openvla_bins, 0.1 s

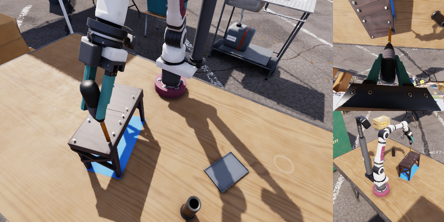R -158 -5 361, -32 88 36, 85 44 -30, 34. Camera 619, 7 -65 -76

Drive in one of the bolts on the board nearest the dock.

128 129 129 129 128 128 1
